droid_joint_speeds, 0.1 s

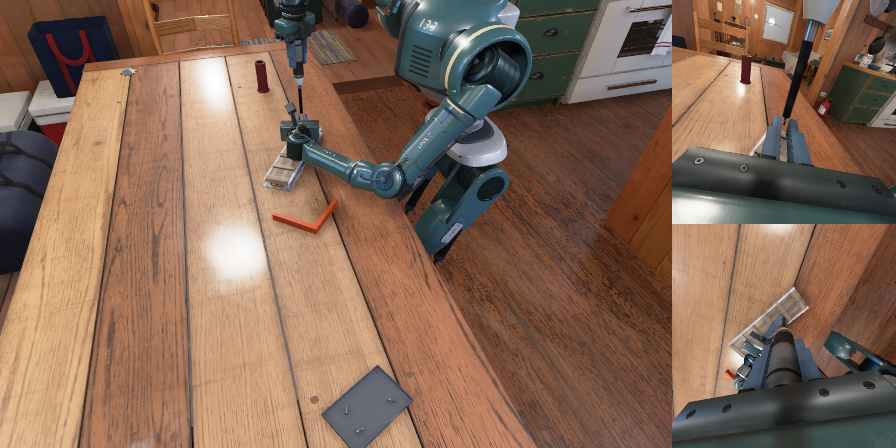R joints 117 57 -105 121 -73 90 120, 371 -224 280, -1 0 -100, -84 -54 1, 30. L joints 36 2 -62 71 -67 50 -85, 373 -215 103, -24 -96 -15, -97 24 1, 10. Torso joints 391. Base. Camera 584 992 822, -18 -70 -69, -97 26 0

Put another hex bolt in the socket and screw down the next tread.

[-0.01, 0.00, -0.01, 0.00, -0.01, -0.01, 0.00, 1.00, 0.04, 0.17, -0.01, 0.15, -0.02, 0.03, 0.11, 0.91, 0.000, 0.000, 0.000, 0.00]
